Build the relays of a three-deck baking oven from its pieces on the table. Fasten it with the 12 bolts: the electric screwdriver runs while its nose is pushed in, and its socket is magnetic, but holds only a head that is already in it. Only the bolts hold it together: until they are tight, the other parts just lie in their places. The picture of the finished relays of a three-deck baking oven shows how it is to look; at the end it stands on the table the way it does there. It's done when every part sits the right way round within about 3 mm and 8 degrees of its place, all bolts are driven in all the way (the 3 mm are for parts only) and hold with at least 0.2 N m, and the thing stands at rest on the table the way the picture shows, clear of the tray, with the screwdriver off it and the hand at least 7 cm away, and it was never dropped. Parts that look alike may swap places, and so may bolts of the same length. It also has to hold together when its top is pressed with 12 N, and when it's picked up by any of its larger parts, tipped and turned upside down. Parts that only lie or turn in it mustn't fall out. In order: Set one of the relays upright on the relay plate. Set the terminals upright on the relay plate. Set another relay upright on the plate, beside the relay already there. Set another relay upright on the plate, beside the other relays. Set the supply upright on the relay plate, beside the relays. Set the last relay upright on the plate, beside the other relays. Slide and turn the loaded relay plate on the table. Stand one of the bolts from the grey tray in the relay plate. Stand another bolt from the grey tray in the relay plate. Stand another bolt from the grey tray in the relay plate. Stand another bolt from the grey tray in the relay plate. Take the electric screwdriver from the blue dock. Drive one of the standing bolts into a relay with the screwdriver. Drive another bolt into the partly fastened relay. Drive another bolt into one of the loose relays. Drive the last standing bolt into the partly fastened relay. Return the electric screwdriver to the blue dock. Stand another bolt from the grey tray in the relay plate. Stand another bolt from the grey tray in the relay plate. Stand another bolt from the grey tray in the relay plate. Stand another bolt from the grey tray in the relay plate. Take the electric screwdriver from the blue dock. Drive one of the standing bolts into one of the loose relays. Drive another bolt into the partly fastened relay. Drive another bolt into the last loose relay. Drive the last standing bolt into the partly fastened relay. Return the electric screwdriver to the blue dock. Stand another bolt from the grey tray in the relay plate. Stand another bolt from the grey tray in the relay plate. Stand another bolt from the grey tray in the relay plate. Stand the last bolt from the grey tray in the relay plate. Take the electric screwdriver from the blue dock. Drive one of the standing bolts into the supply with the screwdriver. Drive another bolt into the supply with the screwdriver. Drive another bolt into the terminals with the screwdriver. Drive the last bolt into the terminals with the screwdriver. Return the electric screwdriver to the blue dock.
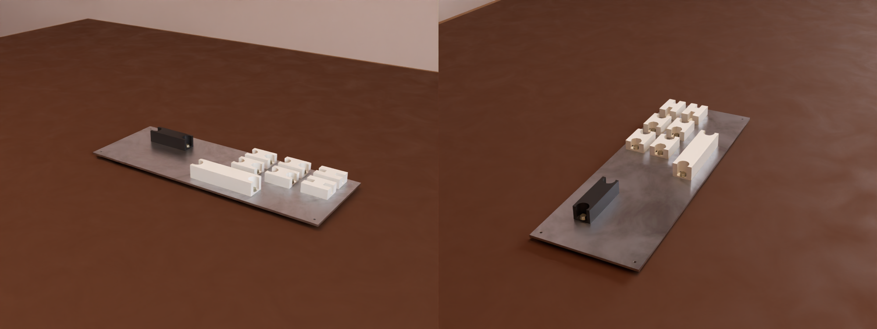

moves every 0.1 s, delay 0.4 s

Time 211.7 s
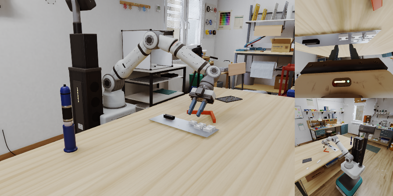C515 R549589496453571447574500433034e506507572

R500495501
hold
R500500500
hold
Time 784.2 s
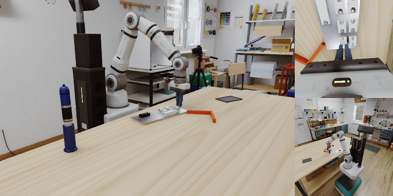C515 R542596554500600500438500578006e480480595

hold
hold
hold
hold
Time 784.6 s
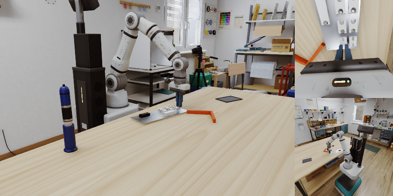C515 R542597554500600500438500578010e481480594

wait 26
R500498500
R500494500
R499488500
R500482500
R501480500
R500482500
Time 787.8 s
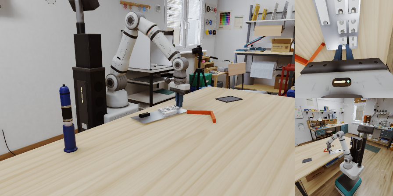C515 R542596554500600500438500578011e480480594

R500487500
R500493500
R500498500
hold
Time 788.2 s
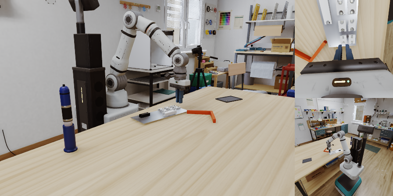C515 R542590554500600500438500578011e477479596

hold
hold
hold
B505500500
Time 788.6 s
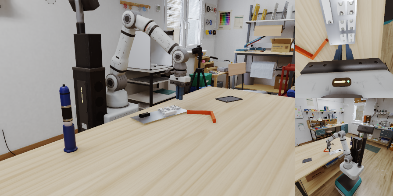C515 R542586554500600500438500578011e476478597

B516500500
B528500499
B538500499
R500500500 B546500499
R500500500 B551500498
R500500499 B551500498
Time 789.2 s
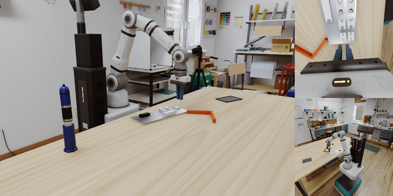C515 R543586556500600500438500578011e478478600

B547500497
B540500497
R499500499 B529500497
B516500497
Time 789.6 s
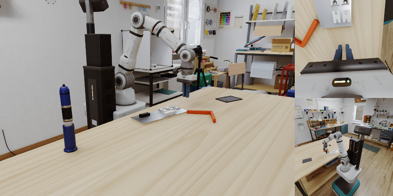C515 R555586570500600500438500578011e489478614

hold
hold
hold
hold
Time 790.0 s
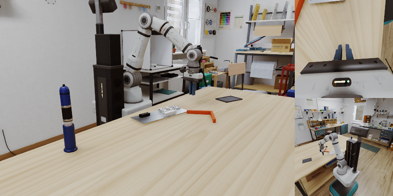C515 R566587582500600500438500578011e500478626

hold
hold
hold
hold
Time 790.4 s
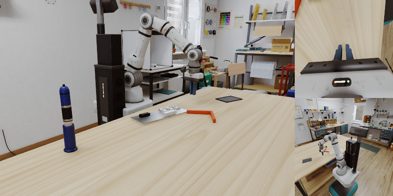C515 R566587583500600500438500578011e501478627

hold
hold
B500500500
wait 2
R503500501
R508501502499501502500
R517501503498501504500
R526502504496502506500
R534502508495503508500
